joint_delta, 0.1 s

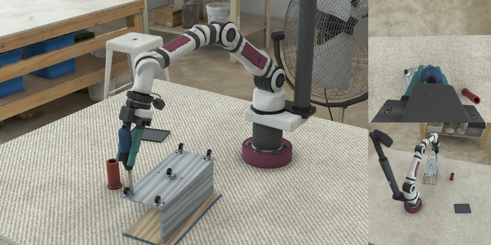R joints 7 44 58 -16 65 -19, 601 -73 234, 39 -3 -92, -11 -99 -2, 32. Camera 1475 824 887, -71 -57 -41, -61 79 -3

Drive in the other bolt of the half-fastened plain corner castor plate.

R498492522502476511468
